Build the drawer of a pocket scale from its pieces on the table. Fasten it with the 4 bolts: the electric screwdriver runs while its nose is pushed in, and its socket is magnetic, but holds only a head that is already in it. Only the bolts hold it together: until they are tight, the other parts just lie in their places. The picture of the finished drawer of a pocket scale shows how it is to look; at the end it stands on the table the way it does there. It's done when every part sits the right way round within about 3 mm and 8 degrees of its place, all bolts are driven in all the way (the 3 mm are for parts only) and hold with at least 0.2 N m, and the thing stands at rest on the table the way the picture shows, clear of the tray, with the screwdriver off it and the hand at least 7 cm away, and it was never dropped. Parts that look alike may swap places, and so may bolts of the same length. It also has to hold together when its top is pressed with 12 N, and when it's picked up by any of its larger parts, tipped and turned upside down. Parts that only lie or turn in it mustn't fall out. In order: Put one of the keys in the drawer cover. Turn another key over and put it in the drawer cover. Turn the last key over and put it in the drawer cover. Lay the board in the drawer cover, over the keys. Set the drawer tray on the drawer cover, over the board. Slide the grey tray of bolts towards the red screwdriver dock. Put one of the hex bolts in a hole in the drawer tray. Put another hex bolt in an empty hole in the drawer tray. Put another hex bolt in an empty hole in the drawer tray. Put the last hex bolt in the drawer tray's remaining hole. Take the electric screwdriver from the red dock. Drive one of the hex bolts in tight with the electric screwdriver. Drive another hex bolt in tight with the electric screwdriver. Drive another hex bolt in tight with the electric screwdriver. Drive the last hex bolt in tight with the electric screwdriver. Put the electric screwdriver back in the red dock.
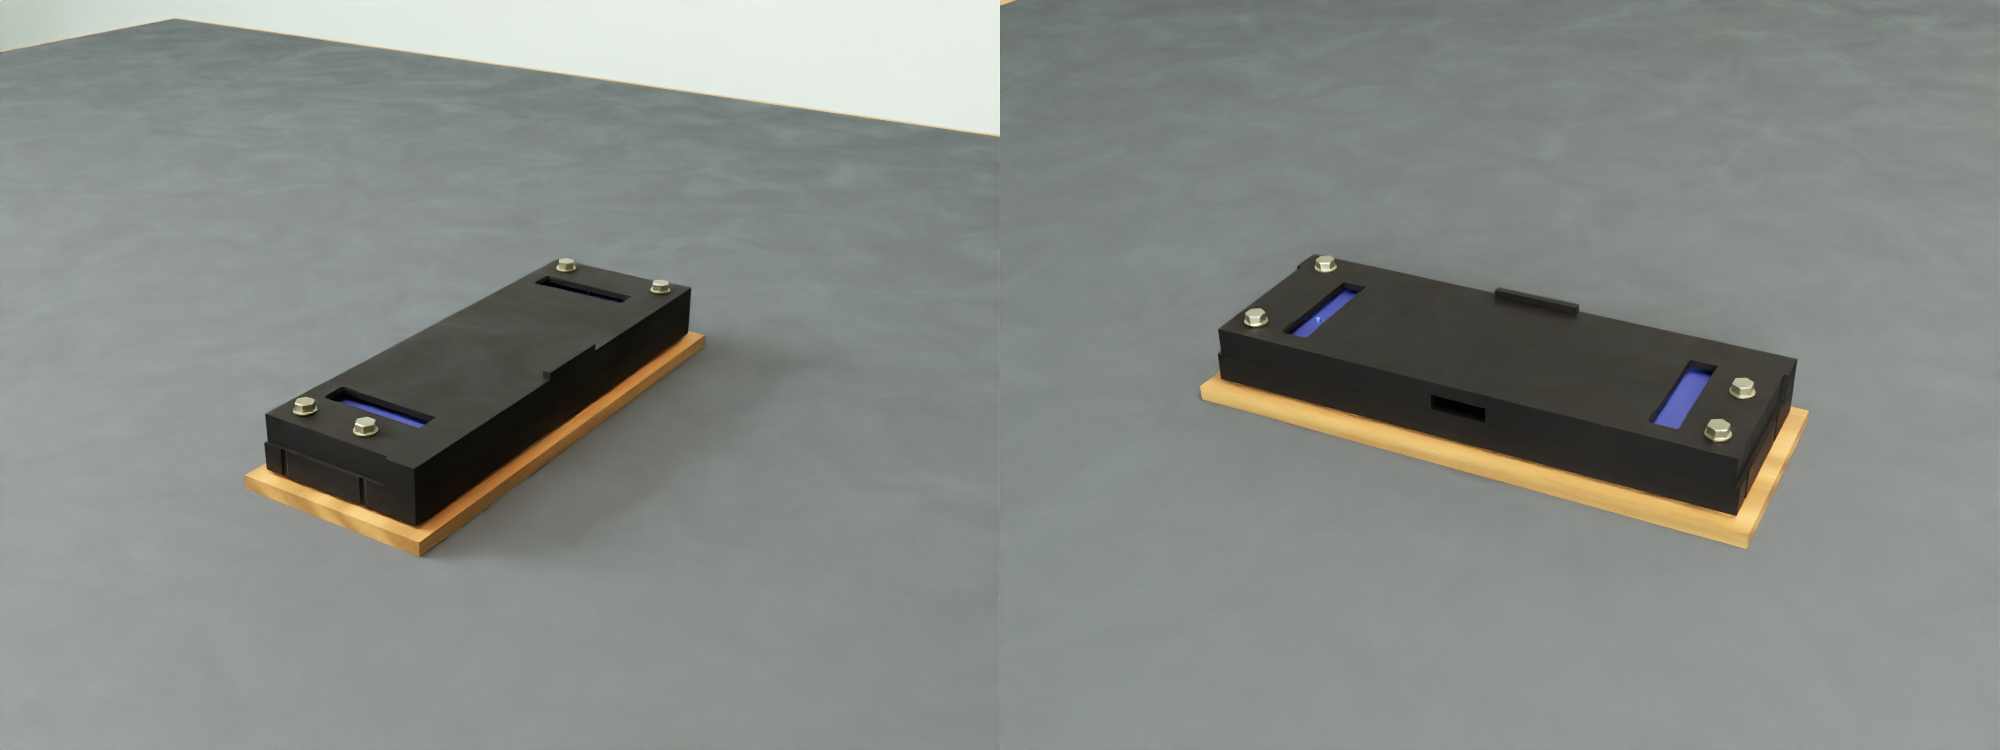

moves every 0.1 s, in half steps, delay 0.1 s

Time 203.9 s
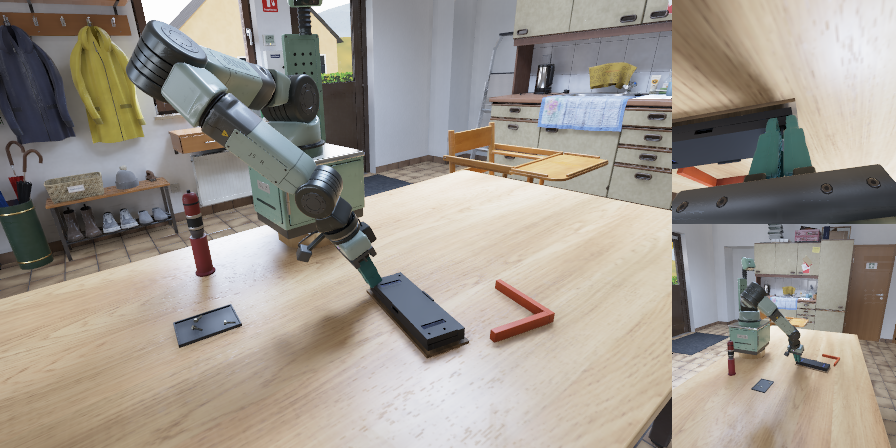C522 R511600417541590517462500593008e428492416

R504502499
R503502497
R501502496
R503502495
R503502495
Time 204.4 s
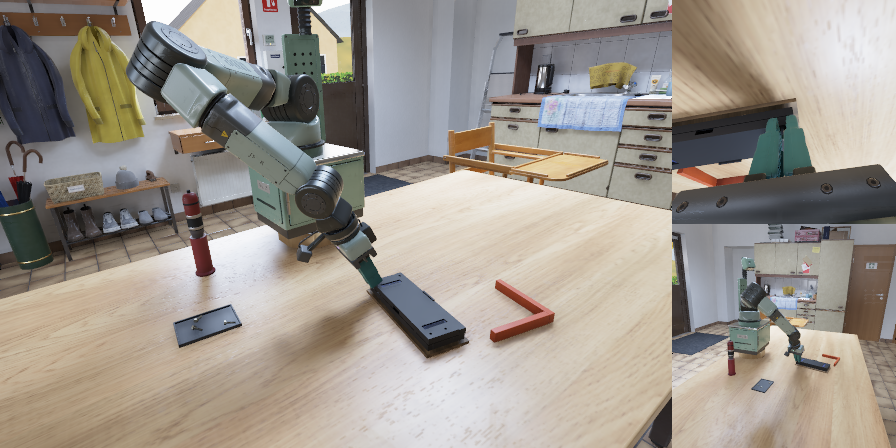C522 R511600416541590517462500593008e428492416

R501502494
R500502492
R499500494
R499500496
R500500498500500500500
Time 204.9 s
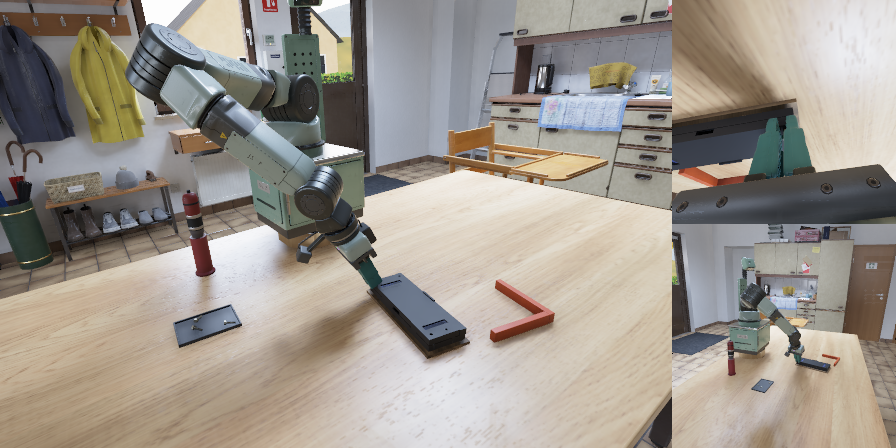C522 R511600416541590517462500593008e428493416

R500498498
R500496498
R498494499
hold
hold
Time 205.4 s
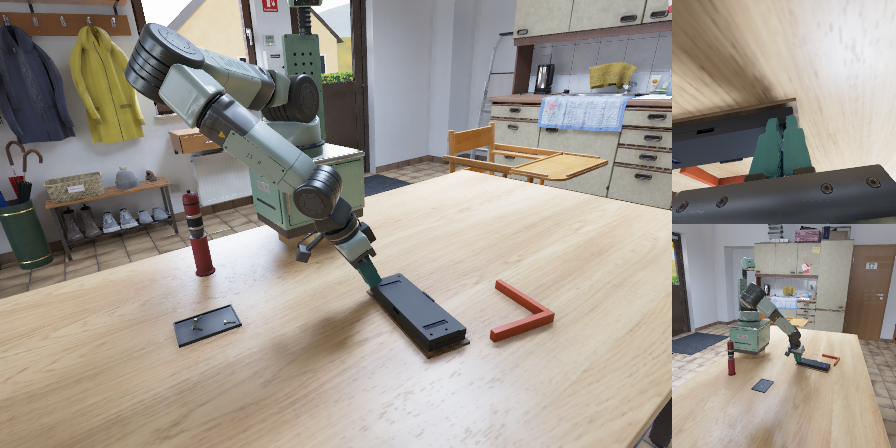C522 R511599416541590517462500593008e427492416

R500502500
hold
R500504500
hold
R500502500
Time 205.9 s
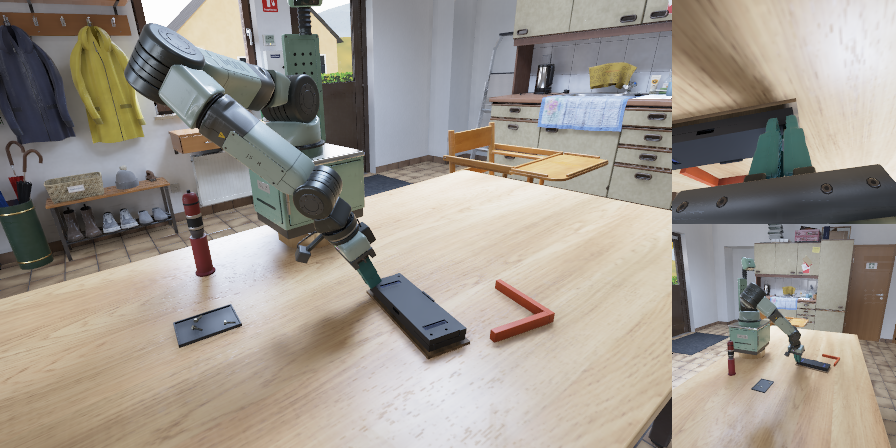C522 R511600416541590517462499593008e427493416

R500502500
hold
R500502500
hold
R499502502
R497502503
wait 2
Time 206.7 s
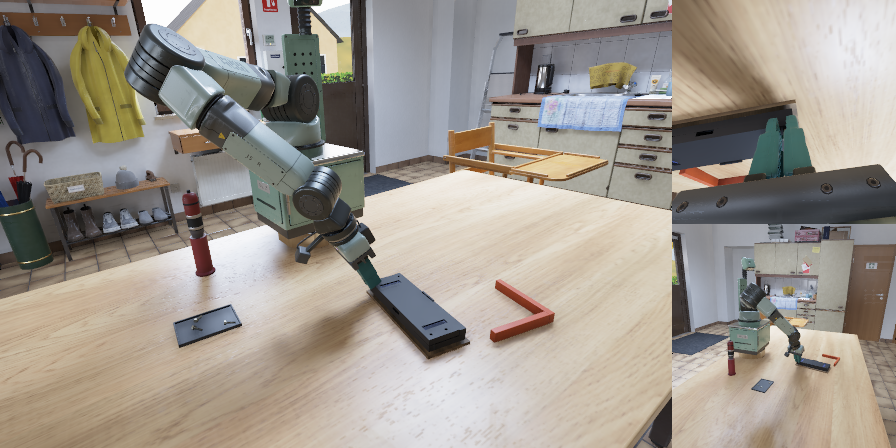C522 R511600416541590517462500593008e427493416

R498504500
R500506500
R500506500500502502500
R500504500
R498504500
R497502503
R495502503
